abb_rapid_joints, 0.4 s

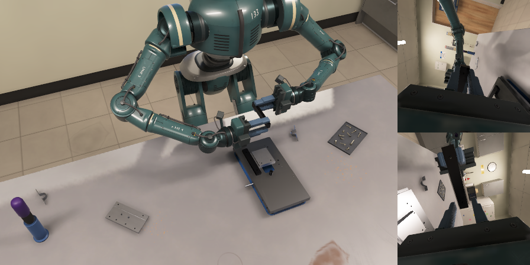R joints 54 49 -79 102 -12 39 -18, 418 -19 186, -1 100 0, 1 0 100, 36. L joints 22 48 -51 121 -49 34 -173, 324 0 186, 0 -100 0, -1 0 -100, 20. Torso joints 362. Base. Camera 1117 -523 1091, -62 23 -75, 36 93 0
T_ROB_R: MoveAbsJ [54.0,48.9,-78.9,101.8,-12.2,38.5,-17.6], vmax, fine, tool0;
T_ROB_R: g_MoveTo 36.1;
T_ROB_L: MoveAbsJ [22.1,47.8,-50.7,120.9,-49.2,34.2,-172.8], vmax, fine, tool0;
T_ROB_L: g_MoveTo 20.0;
Set_torso [362.1];
Set_base [0.0,0.0,0.0];

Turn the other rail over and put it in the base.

T_ROB_R: MoveAbsJ [54.0,48.9,-78.9,101.7,-12.2,38.5,-17.6], vmax, fine, tool0;
T_ROB_R: g_MoveTo 0.1;
T_ROB_L: MoveAbsJ [22.0,47.8,-50.6,120.9,-49.2,34.2,-173.0], vmax, fine, tool0;
T_ROB_L: g_MoveTo 0.0;
Set_base [-0.1,0.2,0.0];
